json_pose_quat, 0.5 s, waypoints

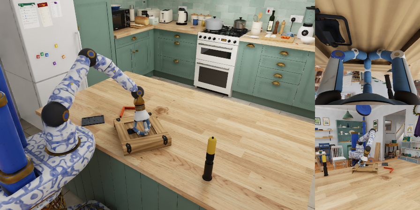R 470 -158 45, -17 -29 -94, 51 -84 17, 7, tips 0 -11 132, 10 6 132, -11 6 132. Base. Camera -383 -873 868, 71 51 -49, 59 -81 0
{"arm": {"position": [0.470, -0.158, 0.045], "rotation": [0.122, 0.951, 0.255, -0.122], "gripper": 0.007, "thumb": [0.000, -0.011, 0.132], "index": [0.010, 0.006, 0.132], "middle": [-0.011, 0.006, 0.132]}, "base": [0.000, 0.000, 0.000]}

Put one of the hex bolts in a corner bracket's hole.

{"arm": {"position": [0.471, -0.159, 0.043], "rotation": [0.122, 0.951, 0.255, -0.123], "gripper": 0.000, "thumb": [0.000, -0.008, 0.131], "index": [0.006, 0.003, 0.131], "middle": [-0.006, 0.004, 0.131]}}
